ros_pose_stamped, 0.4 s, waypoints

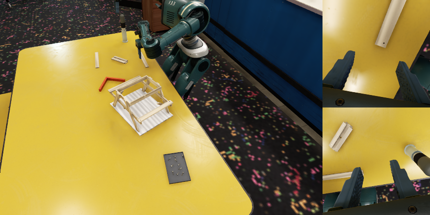R 387 -302 304, 13 5 -99, 0 -100 -5, 42. L 293 23 98, 1 0 -100, -100 -7 -1, 64. Base. Camera 667 1276 885, -26 -66 -70, -93 37 0
right_pose: {position: {x: 0.3872, y: -0.3024, z: 0.3037}, orientation: {x: -0.998, y: 0.001, z: -0.064, w: 0.026}}
right_gripper: {position: 0.0419}
left_pose: {position: {x: 0.2929, y: 0.0229, z: 0.0985}, orientation: {x: -0.732, y: 0.681, z: 0.000, w: 0.004}}
left_gripper: {position: 0.0639}
base: {forward: 0.0000, left: 0.0000, turn_left: 0.000}

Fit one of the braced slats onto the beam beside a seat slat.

right_pose: {position: {x: 0.3870, y: -0.3025, z: 0.3032}, orientation: {x: -0.998, y: 0.001, z: -0.063, w: 0.026}}
left_pose: {position: {x: 0.2852, y: 0.0087, z: 0.0945}, orientation: {x: -0.692, y: 0.722, z: -0.001, w: 0.001}}
base: {forward: 0.0001, left: -0.0001, turn_left: 0.000}
